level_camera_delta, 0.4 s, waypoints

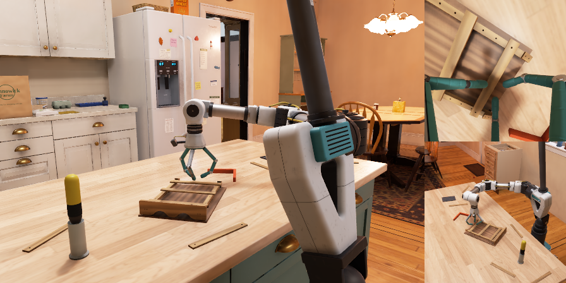R -68 418 1234, 0 100 0, 24 0 97, 35, tips 0 -24 168, 21 12 167, -21 12 167. Base. Camera 446, 0 20 98, 100 1 0

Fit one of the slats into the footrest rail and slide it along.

R499518497499496500499t500500500i500500500m500500500 B500500500
